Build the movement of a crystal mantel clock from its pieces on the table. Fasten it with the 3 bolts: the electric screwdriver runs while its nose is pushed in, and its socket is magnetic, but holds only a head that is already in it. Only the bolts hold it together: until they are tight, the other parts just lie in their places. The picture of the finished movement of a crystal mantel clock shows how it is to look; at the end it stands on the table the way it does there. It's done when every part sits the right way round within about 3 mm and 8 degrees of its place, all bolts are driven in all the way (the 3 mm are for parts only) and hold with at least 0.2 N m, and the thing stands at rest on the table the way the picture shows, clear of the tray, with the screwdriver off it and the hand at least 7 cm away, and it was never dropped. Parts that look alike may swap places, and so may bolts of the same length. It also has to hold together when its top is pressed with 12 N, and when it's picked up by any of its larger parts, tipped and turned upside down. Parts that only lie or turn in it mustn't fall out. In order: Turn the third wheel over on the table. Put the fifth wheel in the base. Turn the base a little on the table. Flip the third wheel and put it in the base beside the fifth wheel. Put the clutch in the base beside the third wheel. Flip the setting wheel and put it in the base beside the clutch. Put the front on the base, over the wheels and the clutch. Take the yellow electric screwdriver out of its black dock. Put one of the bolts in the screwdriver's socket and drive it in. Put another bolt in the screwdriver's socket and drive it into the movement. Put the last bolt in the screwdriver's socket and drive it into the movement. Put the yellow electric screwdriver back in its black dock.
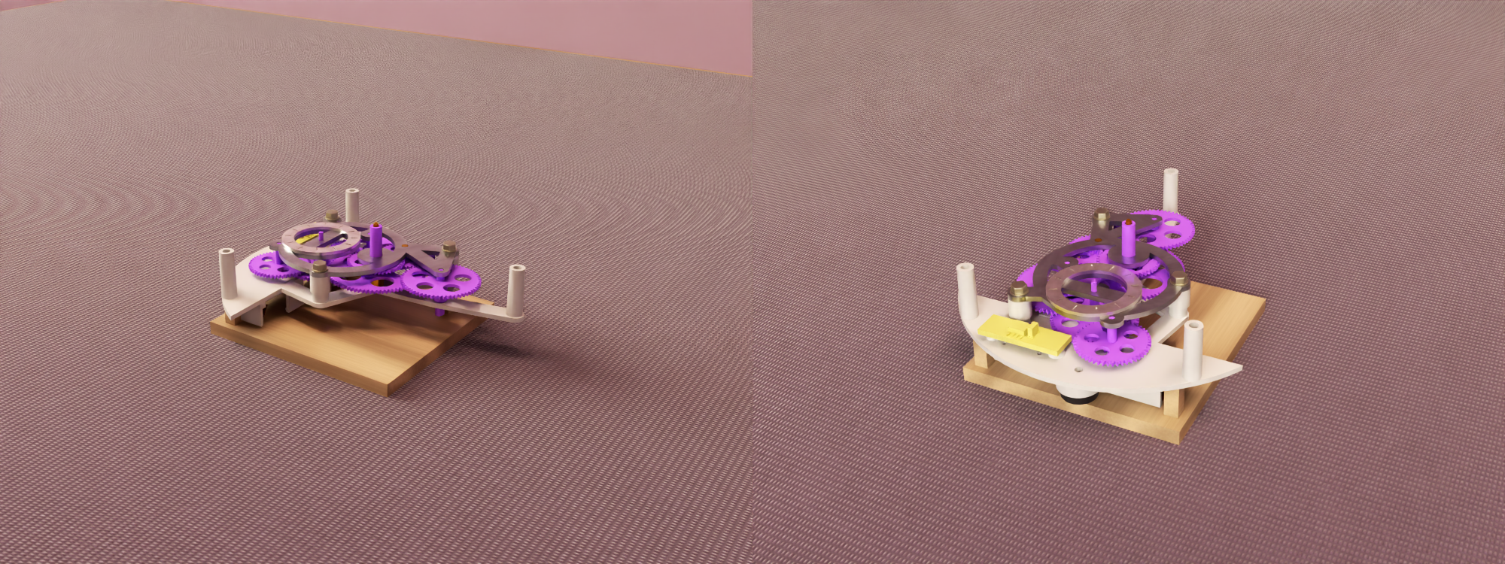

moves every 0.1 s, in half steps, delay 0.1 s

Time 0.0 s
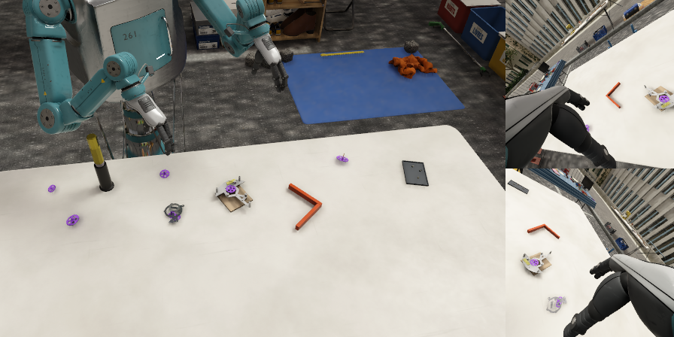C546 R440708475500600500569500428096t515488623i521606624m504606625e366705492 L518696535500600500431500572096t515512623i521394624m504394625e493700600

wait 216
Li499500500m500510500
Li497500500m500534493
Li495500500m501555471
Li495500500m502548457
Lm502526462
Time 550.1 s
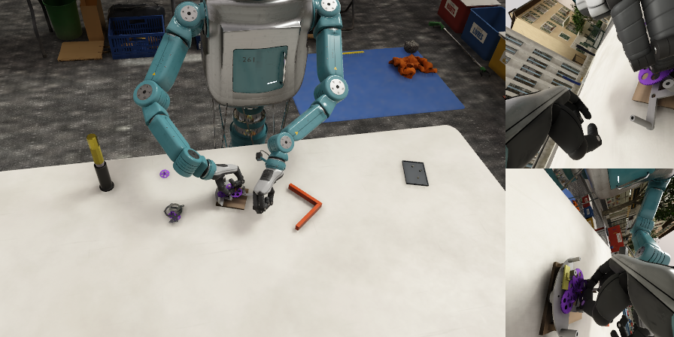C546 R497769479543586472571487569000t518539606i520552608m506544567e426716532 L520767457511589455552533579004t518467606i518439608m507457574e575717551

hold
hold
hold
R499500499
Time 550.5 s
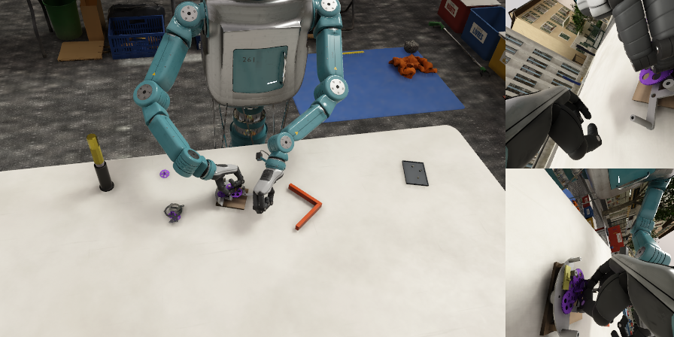C546 R497769480543586472571487569000t518539606i520552608m506544567e425716532 L520767457511589455552533579004t518467606i518439608m507457574e575717551

R500500497
hold
R501500499
R503500500
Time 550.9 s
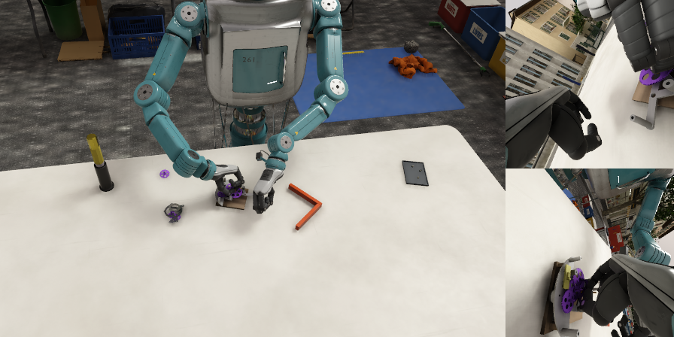C546 R497769479543586472571487569000t518539606i520552608m506544567e426716532 L520767457511589455552533579004t518467606i518439608m507457574e575717551

R501500501
hold
R500500503
R499500501
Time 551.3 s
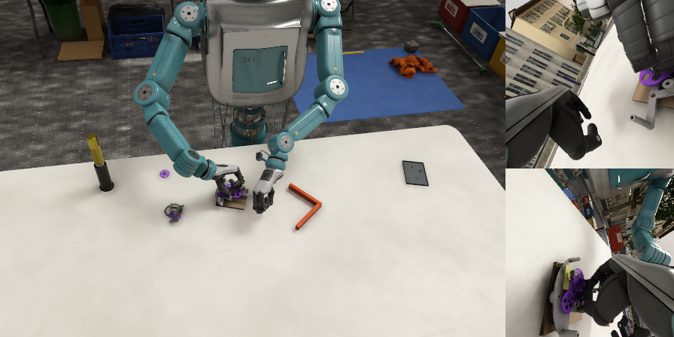C546 R497769480543586472571487569000t518539606i520552608m506544567e426716532 L520767457511589455552533579004t518467606i518439608m507457574e575717551

R497500500
R497500500
R499500499
hold
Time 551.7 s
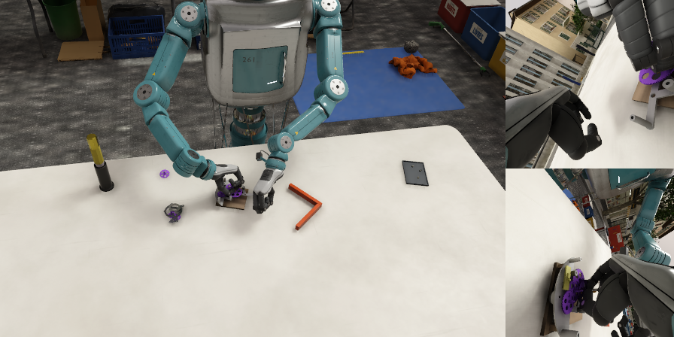C546 R497769480543586472571487569000t518539606i520552608m506544567e425716532 L520767457511589455552533579004t518467606i518439608m507457574e575717551

hold
R501500499
hold
hold
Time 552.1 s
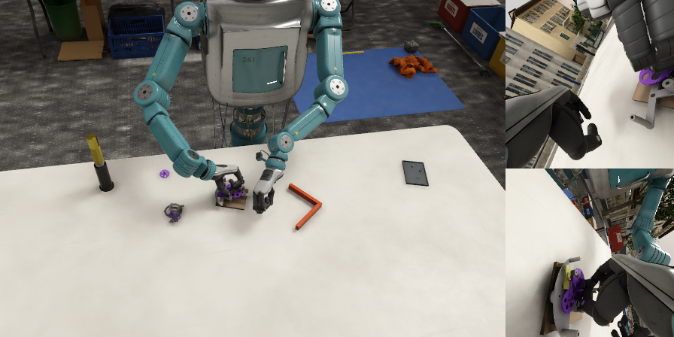C546 R497769479543586472571487569000t518539606i520552608m506544567e426716532 L520767457511589455552533579004t518467606i518439608m507457574e575717551

R501500501
hold
hold
hold
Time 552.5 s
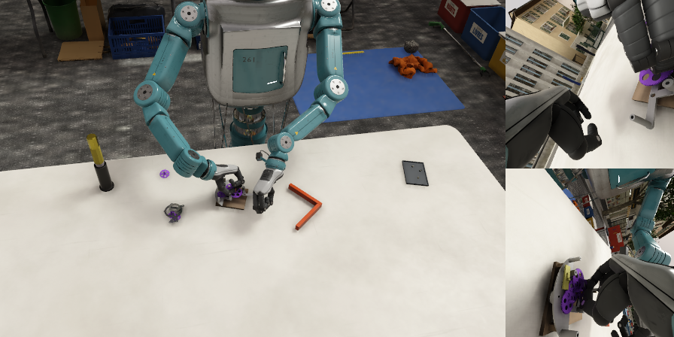C546 R497769479543586472571487569000t518539606i520552608m506544567e426716532 L520767457511589455552533579004t518467606i518439608m507457574e575717551

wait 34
Rt501503499
hold
hold
hold
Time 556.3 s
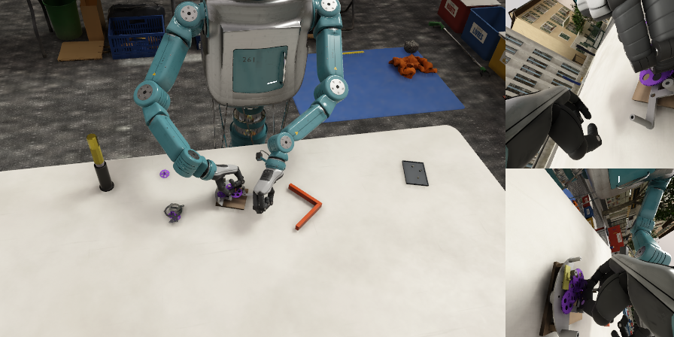C546 R497769479543586472571487569000t519539606i520552608m506544567e426716532 L520767457511589455552533579004t518467606i518439608m507457574e575717551

hold
hold
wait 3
R500500500504500502500
R499500499507500504500
